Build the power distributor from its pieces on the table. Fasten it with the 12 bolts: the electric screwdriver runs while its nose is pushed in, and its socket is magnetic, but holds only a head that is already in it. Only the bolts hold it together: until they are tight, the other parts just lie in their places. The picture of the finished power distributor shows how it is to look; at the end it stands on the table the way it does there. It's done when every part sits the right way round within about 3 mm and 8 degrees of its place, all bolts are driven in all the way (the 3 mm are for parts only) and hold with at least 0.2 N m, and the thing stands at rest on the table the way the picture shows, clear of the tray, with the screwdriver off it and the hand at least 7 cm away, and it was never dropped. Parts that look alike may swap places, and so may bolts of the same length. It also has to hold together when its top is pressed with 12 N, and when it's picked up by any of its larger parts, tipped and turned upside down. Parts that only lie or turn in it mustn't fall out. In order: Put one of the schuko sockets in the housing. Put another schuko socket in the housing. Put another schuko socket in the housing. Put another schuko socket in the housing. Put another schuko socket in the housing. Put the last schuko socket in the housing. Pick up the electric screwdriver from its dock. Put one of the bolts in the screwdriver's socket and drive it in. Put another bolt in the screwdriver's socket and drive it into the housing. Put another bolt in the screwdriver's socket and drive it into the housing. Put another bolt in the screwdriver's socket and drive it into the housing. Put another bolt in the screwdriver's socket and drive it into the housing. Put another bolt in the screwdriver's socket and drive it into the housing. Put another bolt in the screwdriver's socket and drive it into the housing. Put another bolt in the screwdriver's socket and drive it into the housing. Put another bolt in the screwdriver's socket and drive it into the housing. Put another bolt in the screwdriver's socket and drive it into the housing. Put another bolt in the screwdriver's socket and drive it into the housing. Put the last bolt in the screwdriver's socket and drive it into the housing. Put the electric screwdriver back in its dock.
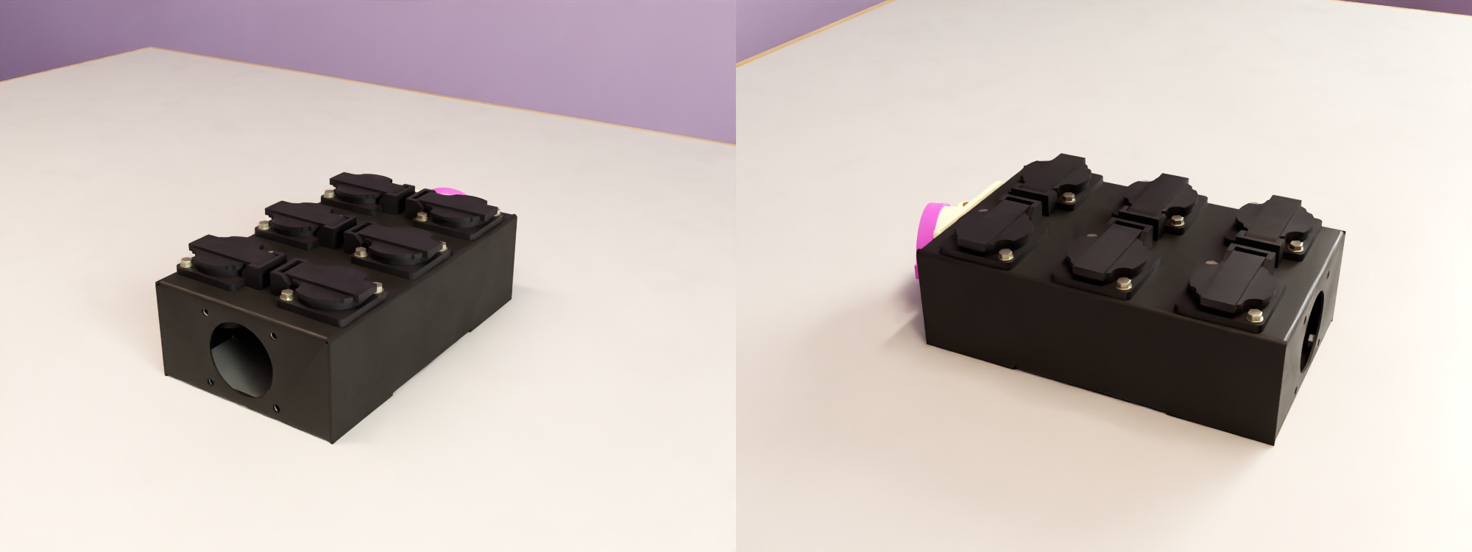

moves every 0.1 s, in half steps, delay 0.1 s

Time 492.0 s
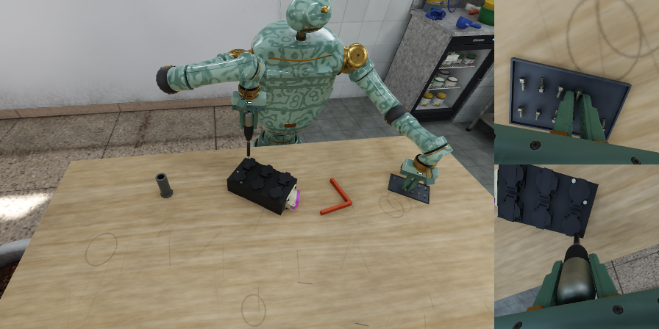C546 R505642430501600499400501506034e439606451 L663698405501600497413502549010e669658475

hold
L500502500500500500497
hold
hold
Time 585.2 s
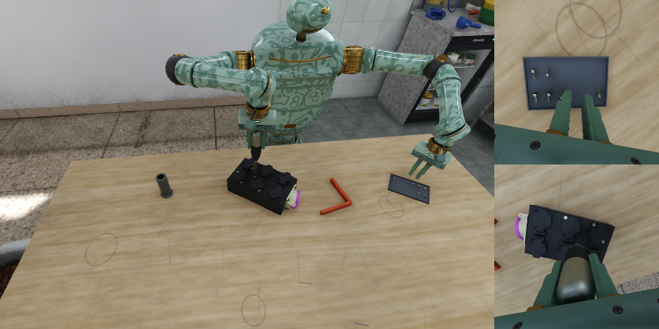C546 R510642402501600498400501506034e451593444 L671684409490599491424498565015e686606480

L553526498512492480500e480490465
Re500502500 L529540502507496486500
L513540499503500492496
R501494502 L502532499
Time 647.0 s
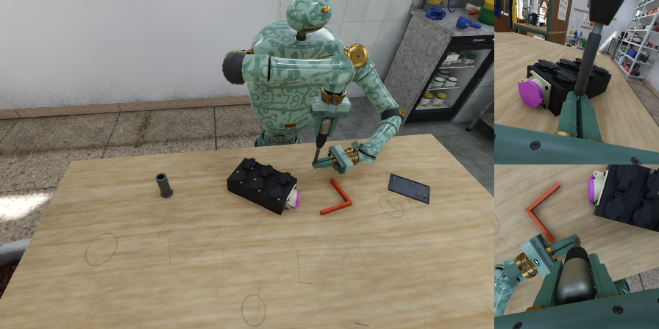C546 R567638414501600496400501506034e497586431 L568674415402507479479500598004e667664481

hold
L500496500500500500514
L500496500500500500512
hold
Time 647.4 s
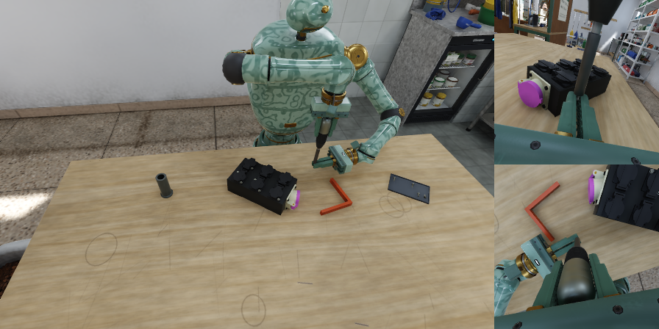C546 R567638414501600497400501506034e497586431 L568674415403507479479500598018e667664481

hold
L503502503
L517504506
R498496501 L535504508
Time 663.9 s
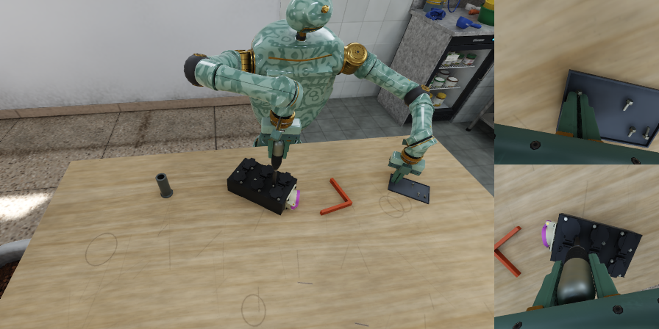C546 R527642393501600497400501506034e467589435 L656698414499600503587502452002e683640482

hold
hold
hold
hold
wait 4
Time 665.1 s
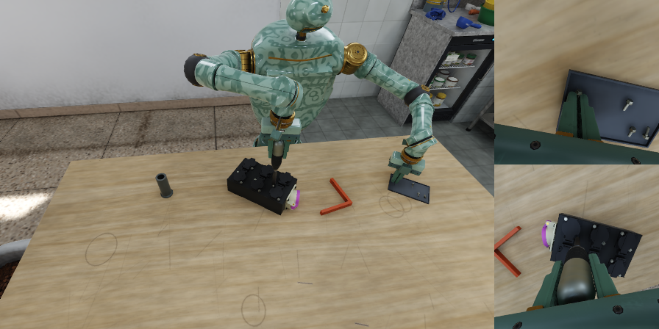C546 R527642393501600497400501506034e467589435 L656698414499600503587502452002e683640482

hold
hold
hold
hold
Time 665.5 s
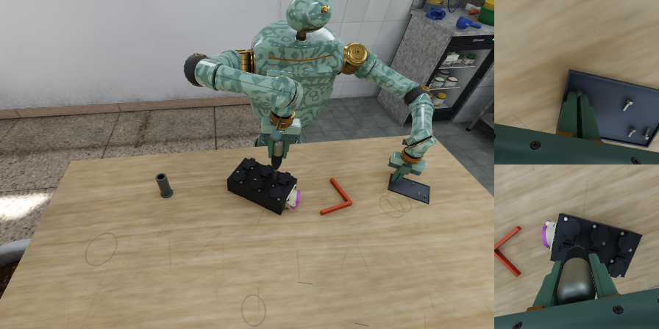C546 R527642393501600497400501506034e467589435 L656698414499600503587502452002e683640482

hold
hold
hold
hold
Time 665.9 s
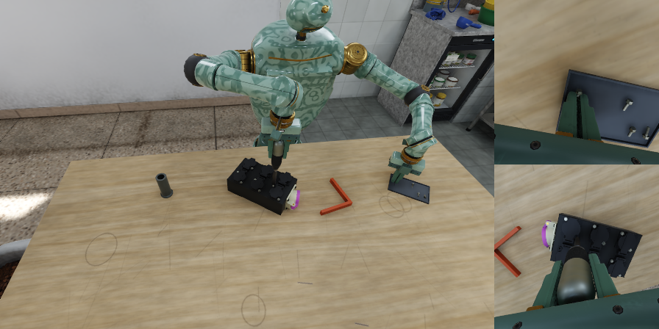C546 R527642393501600497400501506034e467589435 L656698414499600503587502452003e683640482

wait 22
R502496499
R503496497
R503496497
hold
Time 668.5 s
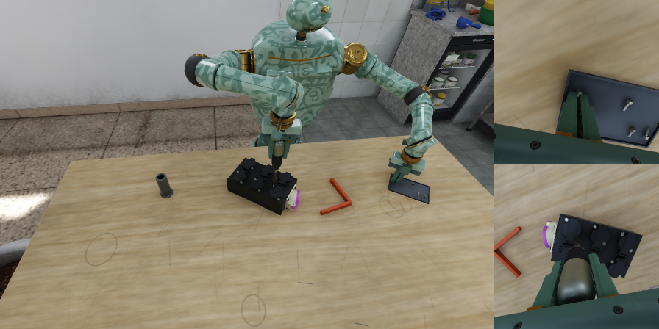C546 R527642392501600497400501506034e468589435 L656698414499600503587502452003e683640482

hold
hold
hold
hold
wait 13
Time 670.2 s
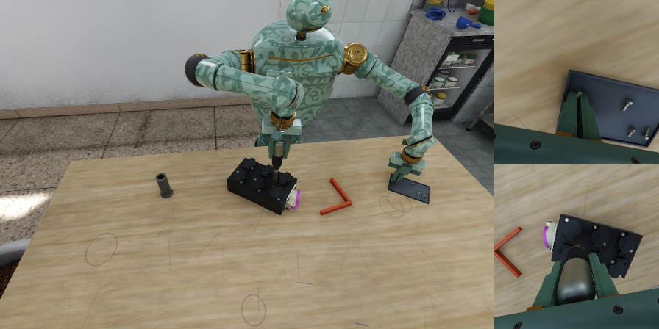C546 R527642392501600497400501506034e468589435 L656698414499600503587502452003e683640482

hold
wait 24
R500498500
R500502500
R500506500
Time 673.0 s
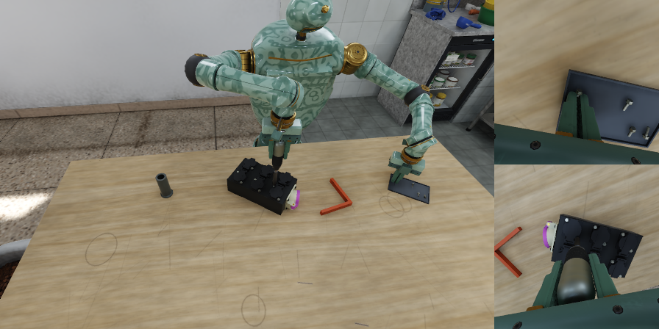C546 R527642392501600497400501506034e468589435 L656698414499600503587502452003e683640482

R500508500
R500510500
R501510502
R501510502
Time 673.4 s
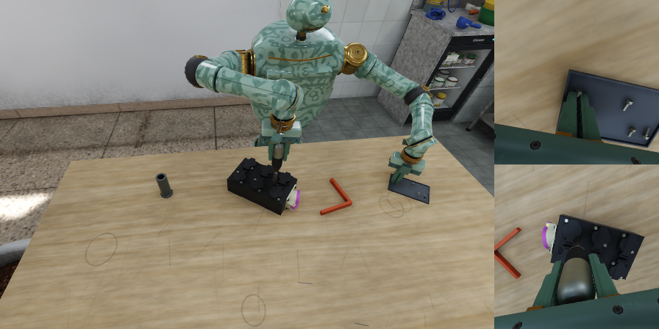C546 R527644392501600497400501506034e468591435 L656698414499600503587502452003e683640482

R500508500
R500510500
R500512500
hold
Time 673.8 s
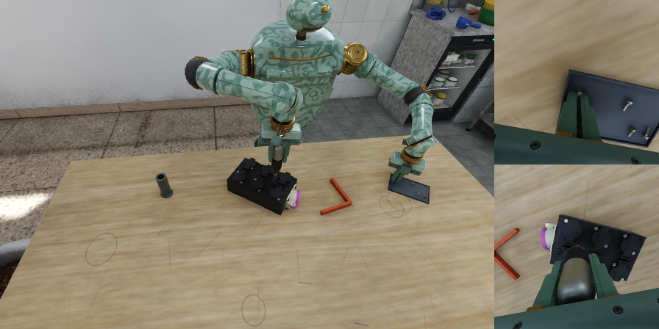C546 R527646392501600497400501506034e468592434 L656698414499600503587502452003e683640482

hold
R500508500
R500510500
hold
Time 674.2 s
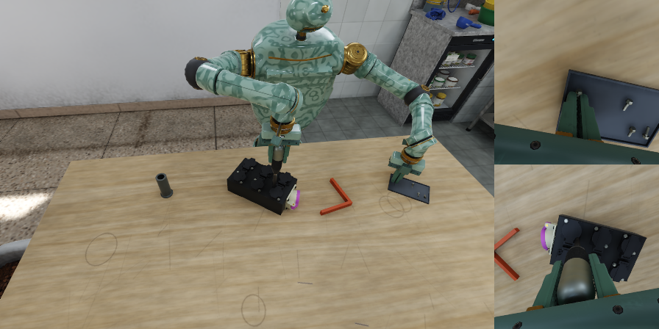C546 R527646392501600497400501506034e468592434 L656698414499600503587502452003e683640482

hold
R500508500
R500510500
hold
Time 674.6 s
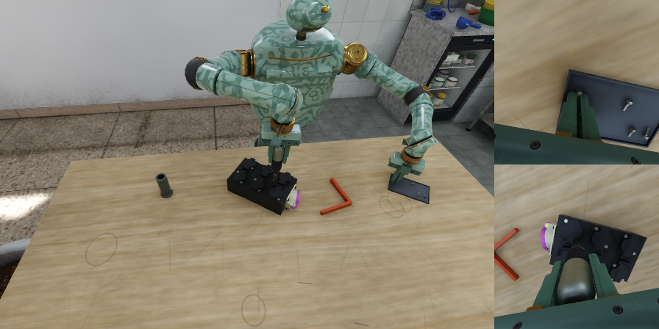C546 R527647392500600497400501506034e468592434 L656698414499600503587502452003e683640482

hold
hold
hold
R500510500
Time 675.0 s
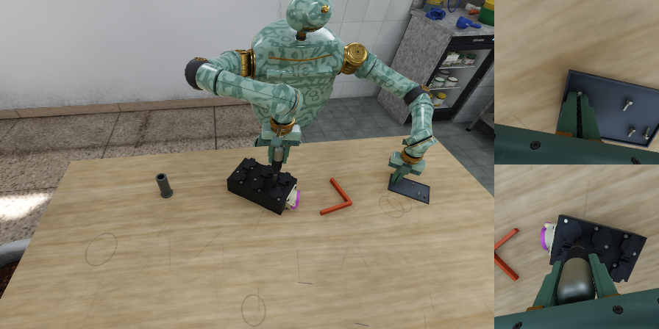C546 R527647392500600497400501506034e468592434 L656698414499600503587502452003e683640482

hold
hold
hold
R500510500
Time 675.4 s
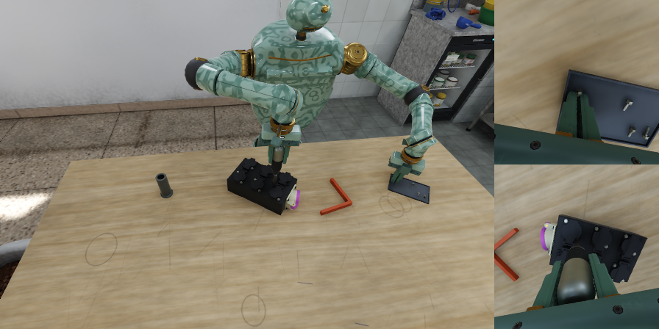C546 R527647392500600496400501506034e468592434 L656698414499600503587502452003e683640482

hold
hold
hold
R500510500
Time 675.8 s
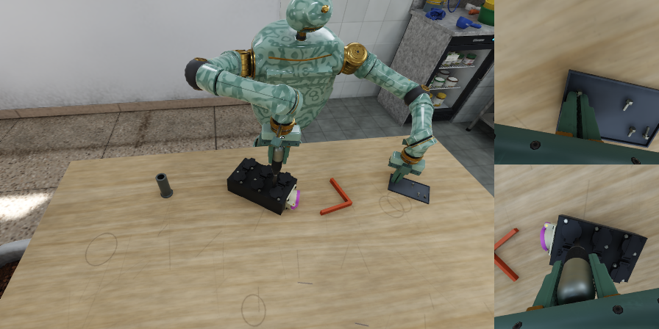C546 R527647392500600496400501506034e468592434 L656698414499600503587502452003e683640482

hold
hold
hold
R500510500
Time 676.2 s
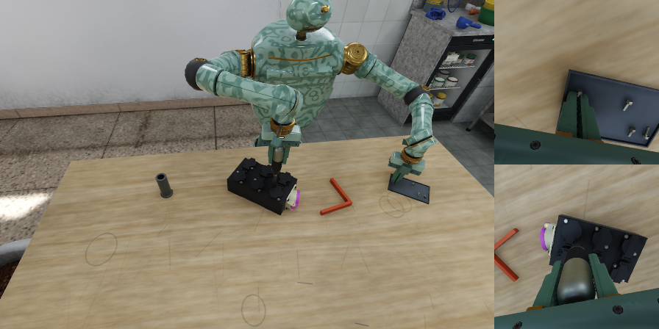C546 R527647392500600496400501506034e467592434 L656698414499600503587502452003e683640482

hold
hold
R500510500
hold
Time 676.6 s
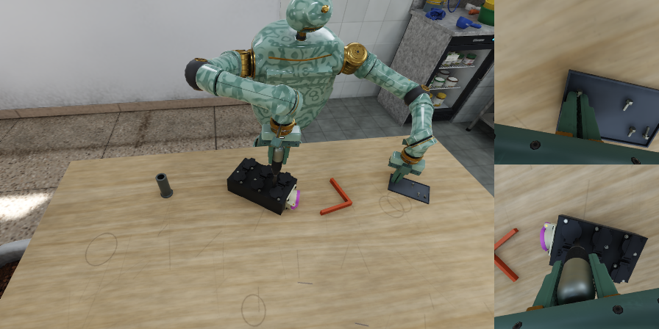C546 R527648392500600496400501506034e467592434 L656698414499600503587502452003e683640482

hold
R500510500
hold
hold
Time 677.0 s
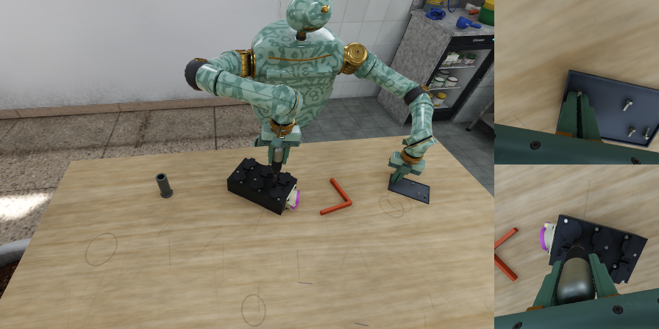C546 R527648392500600496400501506034e467592434 L656698414499600503587502452003e683640482

hold
hold
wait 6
Re494524496
hold
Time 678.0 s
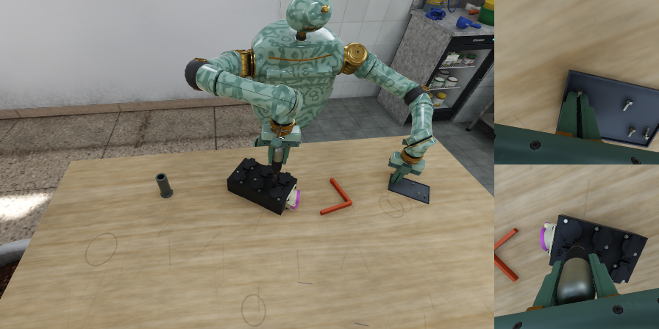C546 R527648392500600496400500506034e467594434 L656698414499600503587502452003e683640482

hold
hold
R499510498
L500500500
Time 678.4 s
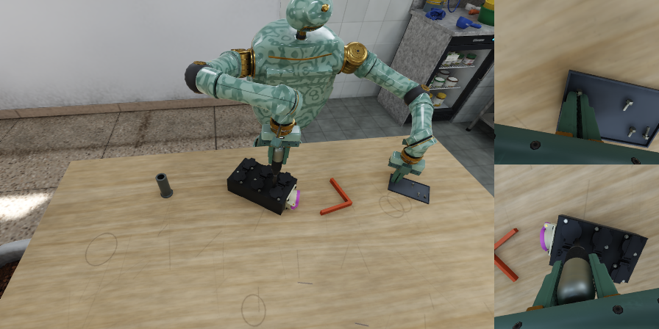C546 R527648392500600496400501506034e467595434 L656698414499600503587502451003e683640482

R499502498 L500486500
R500492500 L496466500501496502500
R500480500 L479446502502484510500
R500468500 L460442503504470520500
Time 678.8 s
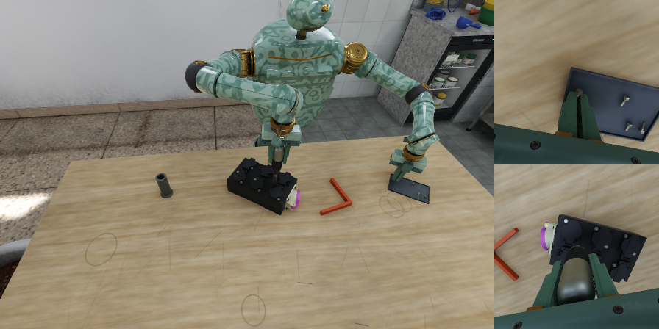C546 R527646392500600497400501506034e467594434 L655692414496600503590505456003e684637482

R501438502 L439458505506452532500
R509428507 L423478507508440542500
R531442518 L418486504509436544500
R553466531 L417488503509436546500
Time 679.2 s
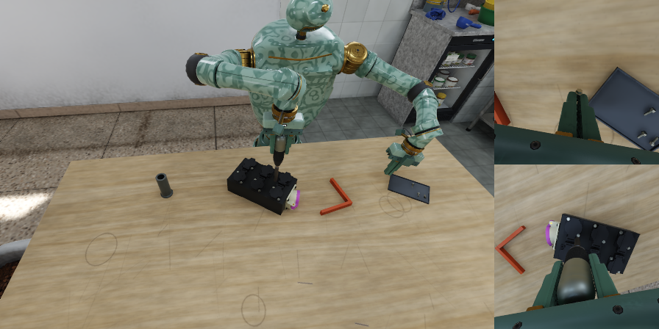C546 R530634393501600497400501506034e470587435 L640686415470595501595530495003e685636482

R567486540498500501500 L415488503514438546500
R571496543 L415486503521440548500
R571500545 L418486504528444549500
R571502543 L419486506532448550500
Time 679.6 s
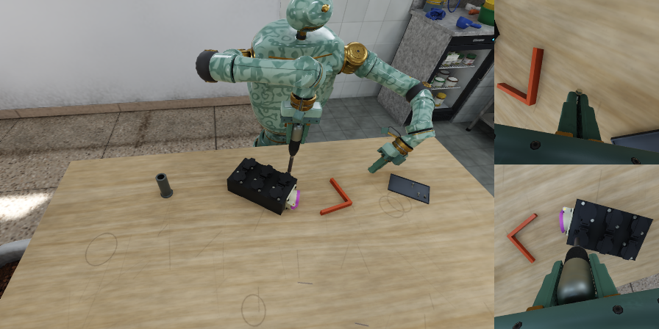C546 R544633402500600496400500506034e479585433 L623684415441580494573556539003e685639485

R573502544499500498500 L420484504535450551500
R571500545 L420484504537450550500
R568500542 L423484502538456547500
R560500539 L428484503539462545500
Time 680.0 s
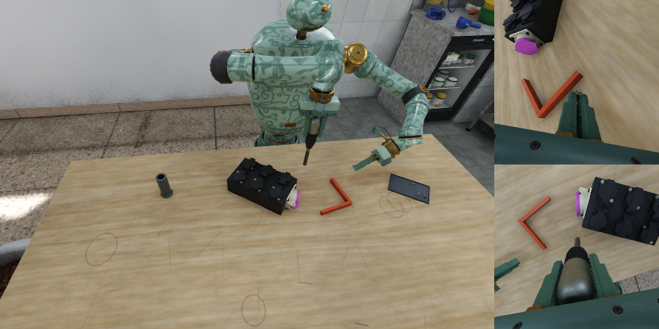C546 R560633411501600495400501506034e490585431 L606681416419558488531559574003e683644486

R546500529 L432484503541470544500
R531498518 L435486504541476544500
R514498509 L438484505541480544500e484532493
L439484505542482541500
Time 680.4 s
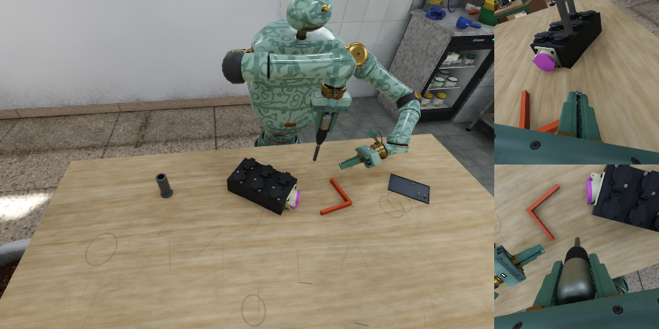C546 R567634415501600495400501506034e497585431 L592678417407533486499538593003e680650485

L441484502542482541500
L441484502540484540500
L442488501532486532500e467546502
L445490498523490521500e465544499
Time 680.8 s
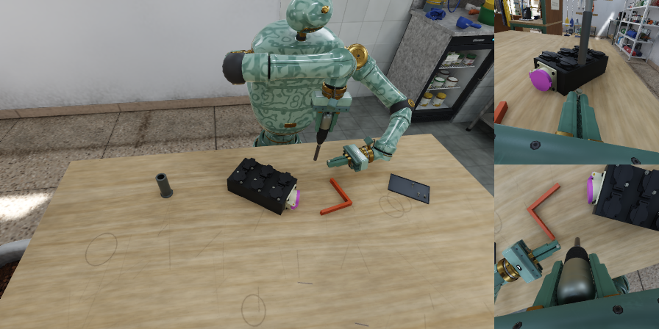C546 R567634415501600495400501506034e497585431 L580675417402511481482507598003e674659485

L448494495513494512500
L452496493505496507500
L459498495
L468500495
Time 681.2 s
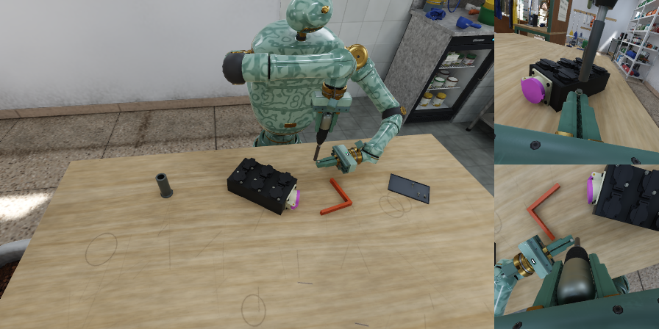C546 R567634415501600495400501506034e497586431 L569674416402506479479500598003e668664482

L482500498
L494498500500500500500
hold
hold
hold
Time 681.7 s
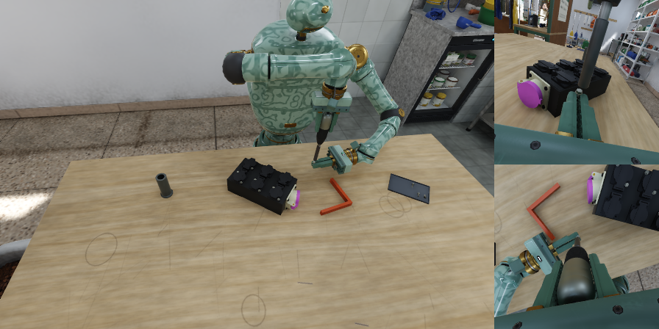C546 R567634415501600495400501506034e497586431 L567674415403506479479500598003e667665481

hold
L501498502
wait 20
R500498500
R497504499
R497508497
R497508497
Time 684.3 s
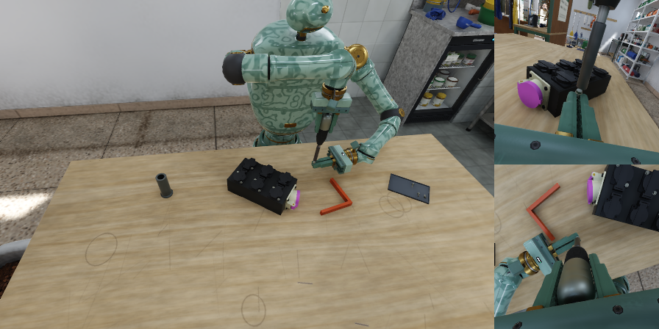C546 R566635414501600496400501506034e496586430 L567674415403506479479500598003e667665481

R500508500
R501508502
R499510503
R499508503
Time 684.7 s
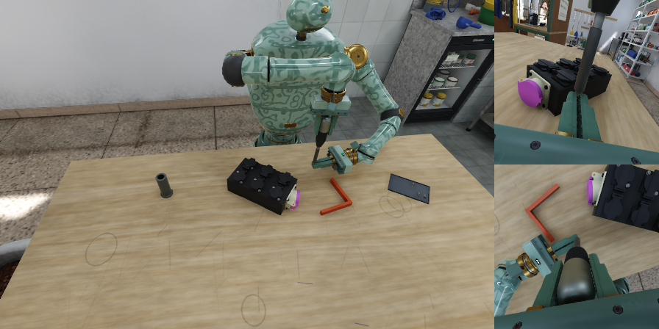C546 R566637414501600495400501506034e496587430 L567675415403507479479500598003e667665481

hold
R501504502
R500506500 L498494501501500502506
L498496501501500502506
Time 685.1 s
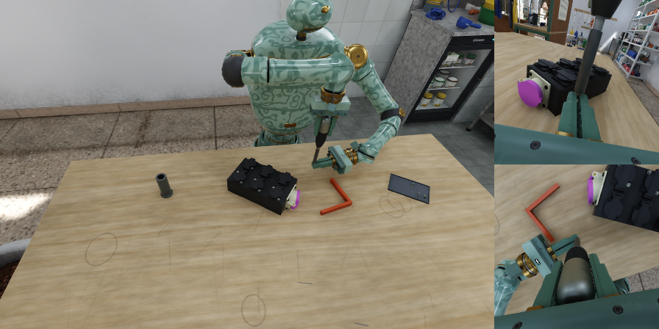C546 R566637414501600496400501506034e496588430 L567675415403507479479500598002e667665481

R499506503498500501500
R499506503 L501496502
L501494502498500501500
hold
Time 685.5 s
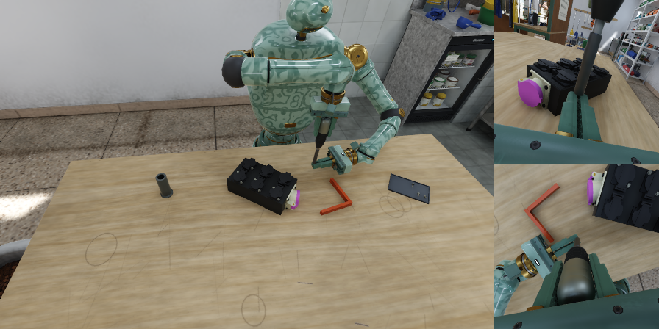C546 R566638414501600495400501506034e496588430 L567675415403507479479500598003e667664480

R501506502
L499496503
R499506503
hold
